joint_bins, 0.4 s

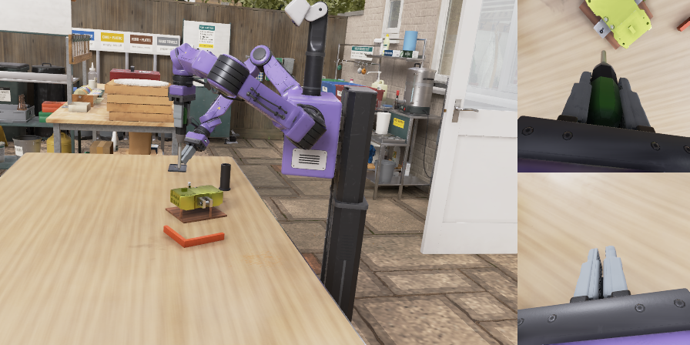R joints 142 33 2 114 61 -25 57, 523 -212 855, 40 59 -70, 82 -57 -1, 8. L joints 125 31 76 97 -24 -112 84, 470 89 1055, 1 0 -100, 26 97 0, 32. Torso joints 678. Base. Camera 133 1656 1320, 4 -97 -25, -100 -6 7

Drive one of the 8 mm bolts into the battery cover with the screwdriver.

108 53 77 84 112 81 240 24 117 151 126 153 108 137 125 71 128 128 128 128
